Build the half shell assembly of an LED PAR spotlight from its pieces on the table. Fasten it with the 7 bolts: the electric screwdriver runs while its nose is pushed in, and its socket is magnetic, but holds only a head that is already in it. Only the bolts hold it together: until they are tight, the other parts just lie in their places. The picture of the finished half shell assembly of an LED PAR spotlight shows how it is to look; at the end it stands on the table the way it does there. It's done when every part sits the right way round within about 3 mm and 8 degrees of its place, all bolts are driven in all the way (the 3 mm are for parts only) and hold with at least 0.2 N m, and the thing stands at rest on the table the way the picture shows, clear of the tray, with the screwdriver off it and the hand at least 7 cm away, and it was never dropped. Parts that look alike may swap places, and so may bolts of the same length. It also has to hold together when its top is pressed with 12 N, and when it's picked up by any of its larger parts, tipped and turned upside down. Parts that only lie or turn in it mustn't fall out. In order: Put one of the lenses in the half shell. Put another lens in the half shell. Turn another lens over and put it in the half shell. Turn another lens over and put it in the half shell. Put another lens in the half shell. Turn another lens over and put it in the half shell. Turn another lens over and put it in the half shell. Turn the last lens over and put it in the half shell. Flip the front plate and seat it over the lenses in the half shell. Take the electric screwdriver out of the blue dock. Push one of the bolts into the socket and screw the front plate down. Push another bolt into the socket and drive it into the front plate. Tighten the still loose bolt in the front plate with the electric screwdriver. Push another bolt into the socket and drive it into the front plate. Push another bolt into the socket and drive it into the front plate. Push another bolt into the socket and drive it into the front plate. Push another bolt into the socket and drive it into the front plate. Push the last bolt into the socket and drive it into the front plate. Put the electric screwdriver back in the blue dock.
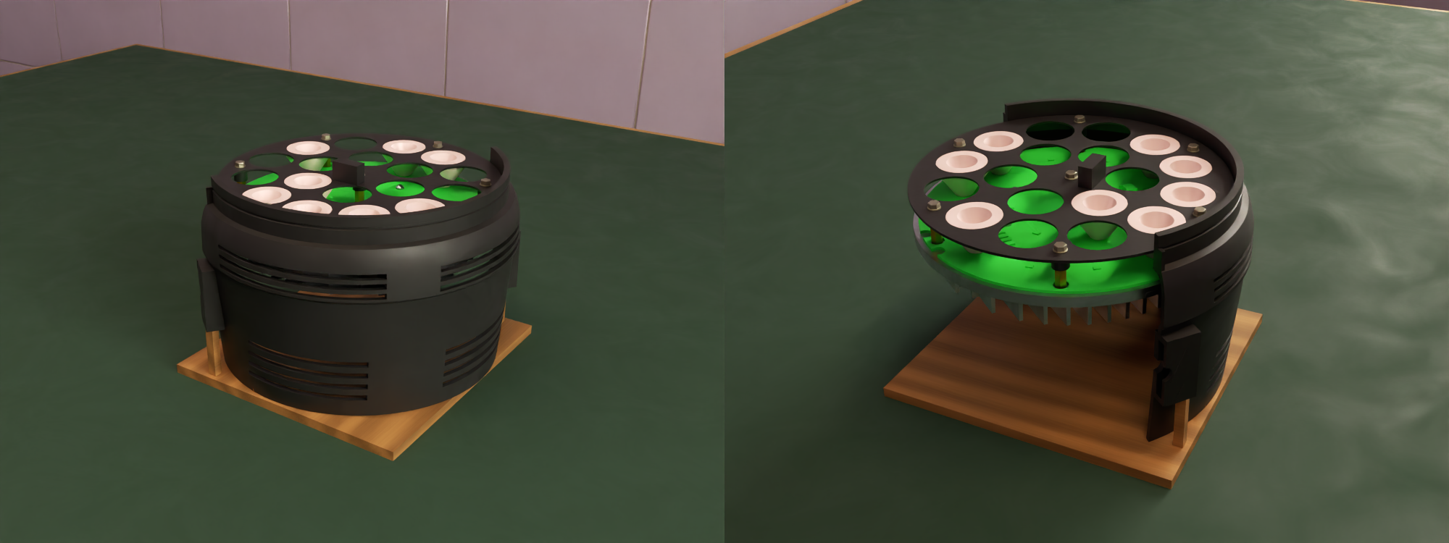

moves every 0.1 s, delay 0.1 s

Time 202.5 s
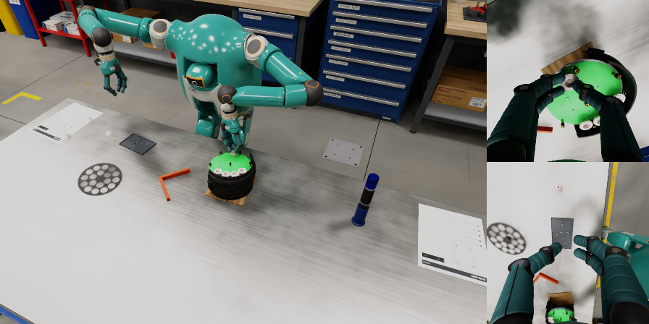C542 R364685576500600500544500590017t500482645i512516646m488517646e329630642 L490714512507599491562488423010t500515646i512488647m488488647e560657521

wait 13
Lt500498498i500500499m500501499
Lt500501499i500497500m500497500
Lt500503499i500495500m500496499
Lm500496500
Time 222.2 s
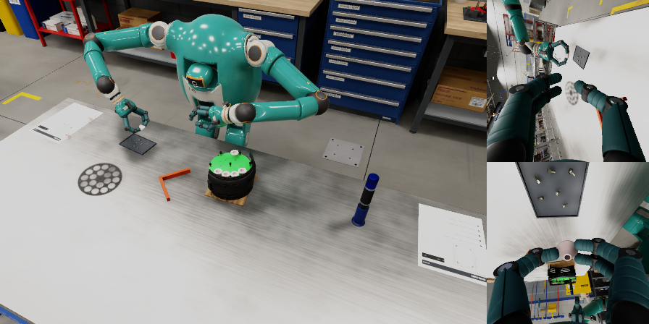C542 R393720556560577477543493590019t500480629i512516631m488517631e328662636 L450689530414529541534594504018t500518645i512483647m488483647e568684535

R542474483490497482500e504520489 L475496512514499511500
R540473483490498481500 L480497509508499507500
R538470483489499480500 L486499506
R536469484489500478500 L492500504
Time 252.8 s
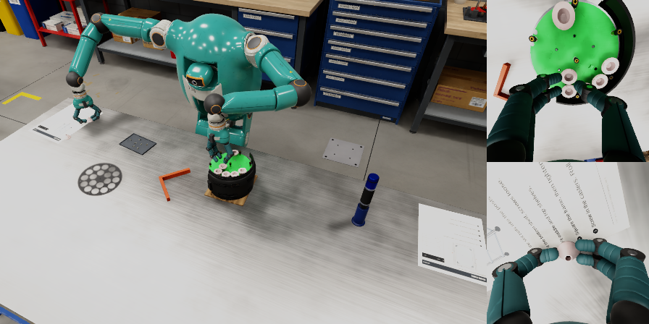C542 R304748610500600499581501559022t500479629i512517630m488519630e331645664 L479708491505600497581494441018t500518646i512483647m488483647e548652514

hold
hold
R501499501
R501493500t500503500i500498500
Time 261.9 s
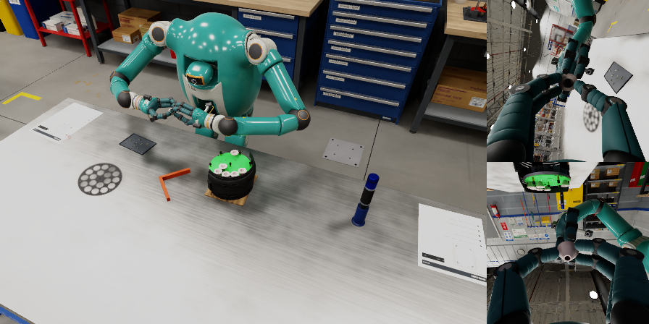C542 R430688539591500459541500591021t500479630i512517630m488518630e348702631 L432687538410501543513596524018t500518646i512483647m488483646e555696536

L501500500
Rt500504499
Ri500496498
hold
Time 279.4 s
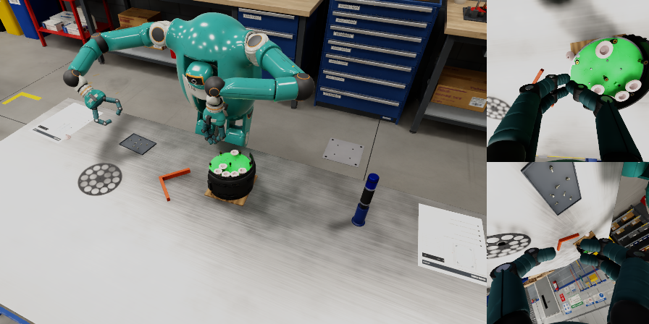C542 R362708556568567470568457559033t500475630i512525631m488525631e329664648 L472700510492600503583508445000t500505644i512495646m488495646e551647516

R524504482504498500500e500509477 L520476504498508498500t500509501i500492501m500492501
R533505476505498500500 L527469506499510498500
R540507472505497500500 L534470507499512497500t500507500i500493500m500493500
R544508471505496501500 L539476508499513497500t500505500i500495500
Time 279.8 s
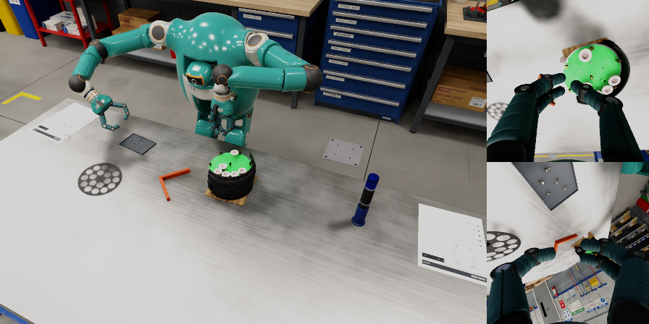C542 R376711547569568476566453558033t500475630i512525631m488525631e330669636 L483688512496600501574504433010t500514645i512487647m488487647e560638521

R546509472504495502500e509513455 L541486509499512497500t500504500i500496500m500496500
R547509474503495504500 L538495508499510497500
R548509475503495505500 L528500506499508498500
R549508477502495505500 L518501503500505499500
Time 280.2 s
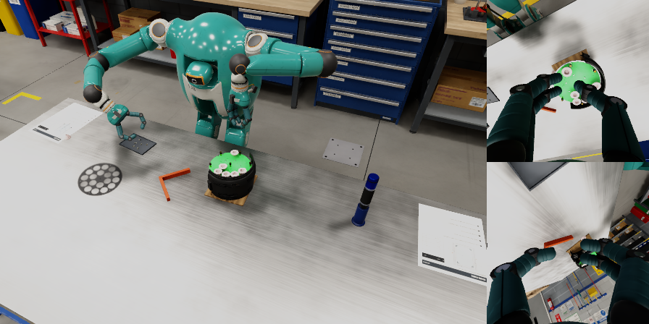C542 R393714537568572485564453560033t500475630i512525631m488525631e334674621 L498684515499600499564500423017t500518645i512484647m488483647e570632530

R549508478502494506500 L508501501
R550509480501494507500
R551509482499494508500e524501457
R551509484498494509500
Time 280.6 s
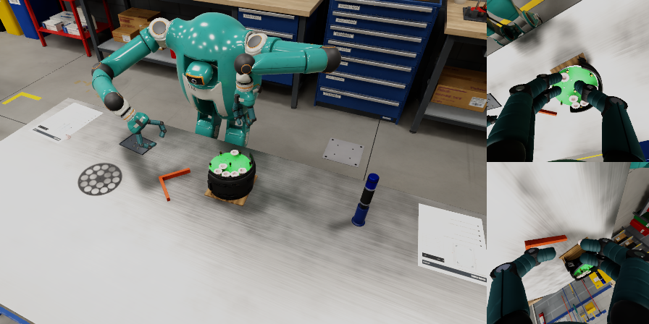C542 R418719528560579493563458566033t500475630i512525631m488525631e345677597 L501685516500600500562500421018t500518645i512483647m488483647e574630534

R551510486497494510500
R552512487497493511500
R552513489495493511500
R552515490494493511500
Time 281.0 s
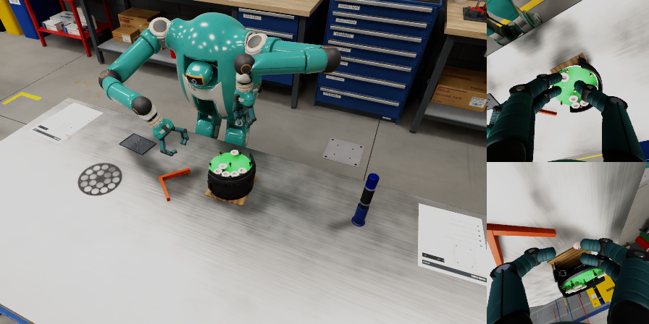C542 R440724522548588494561472574033t500475630i512525631m488525631e360677580 L501685516500600500562500422018t500518645i512483647m488483647e574630533

R549517492493494511500
R545517493493495510500
R538514492495496507500
R530511491497497504500
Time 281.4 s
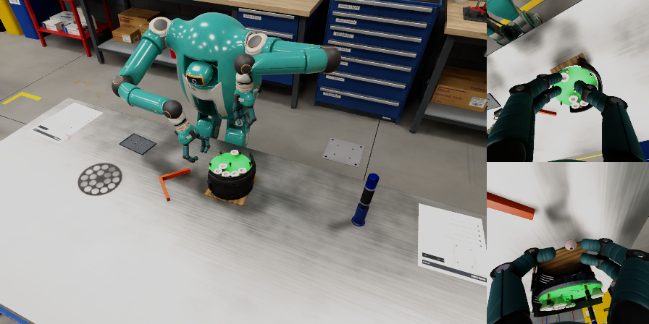C542 R459731519536593490557486581033t500475630i512525631m488525631e378677569 L501685516500600500562500422018t500518645i512483647m488483647e574630533

R522508491498499502500
R516506492
R510503493
R506501496
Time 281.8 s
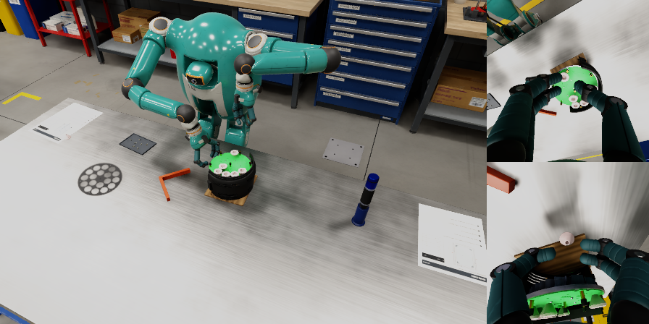C542 R466734515534593489557489581033t500475630i512525631m488525631e386678566 L501685516500600500562500422018t500518645i512483647m488483647e574630533

R503501498
hold
R500500500
hold
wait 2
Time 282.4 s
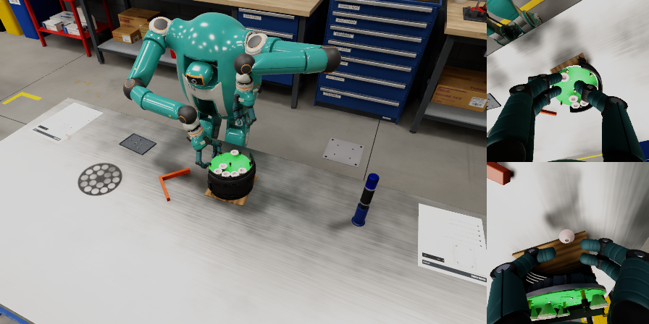C542 R467734515535593489557489581033t500475630i512525631m488525631e387678566 L501685516500600500562500422018t500518645i512483647m488483647e574630534

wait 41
R501502500
R502506499500500501500
R504511498
R506514498499500501500
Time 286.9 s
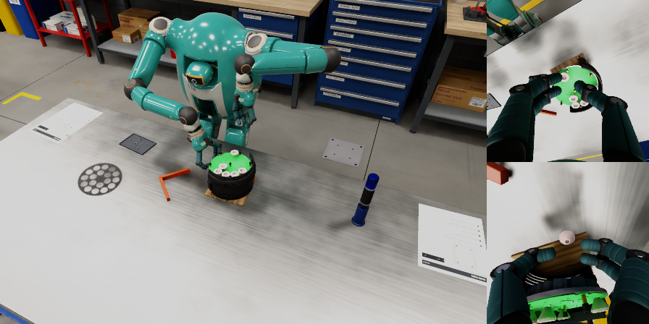C542 R468736514534593489557489582033t500475630i512525631m488525631e389679566 L501685516500600500562500422018t500518645i512483647m488483647e574630534

R506517497
R506517497500500501500
R505515497500500501500
R504512498
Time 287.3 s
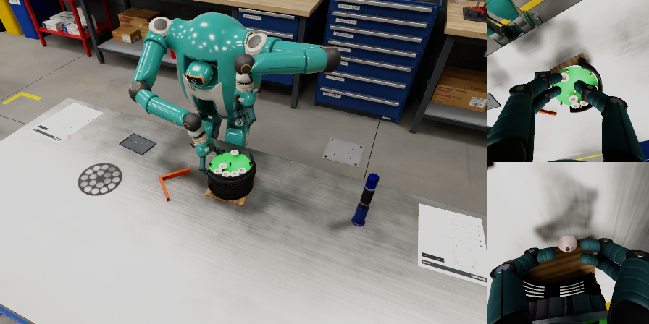C542 R470743513533594488557490582033t500475630i512525631m488525631e392681566 L501685516500600500562500422018t500518645i512483647m488483647e574630533

R503508499
R502505500
hold
hold
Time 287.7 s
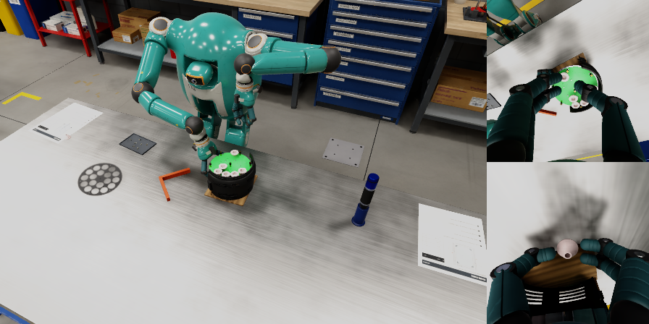C542 R471746513532594488557491582033t500475630i512525631m488525631e394682566 L501685516500600500562500422018t500518645i512483647m488483647e574630533

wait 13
R500501499
R500503499
R501504499
R501503500
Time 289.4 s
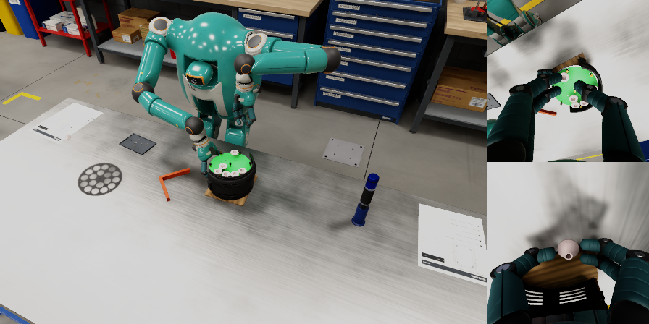C542 R471747513532594488557491582033t500475630i512525631m488525631e395683566 L501685516500600500562500422018t500518645i512483647m488483647e574630533

R501502500
hold
hold
Rt500499500
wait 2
Ri500500501
hold
Rt500500501m500499500
Rt500505501i500495501m500495500
